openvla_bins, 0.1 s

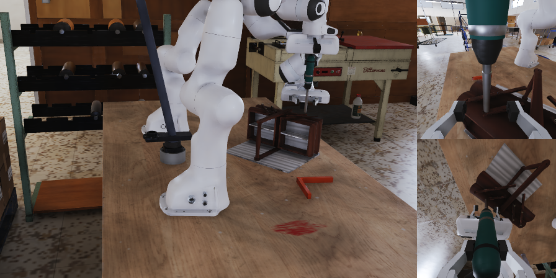R 401 -302 1718, -2 94 34, -100 -4 3, 30. L 400 -153 1796, -13 46 -88, -99 -7 11, 56. Camera 674, 3 -94 -34

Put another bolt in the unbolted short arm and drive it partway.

128 127 128 128 128 128 1 128 128 128 128 128 128 178
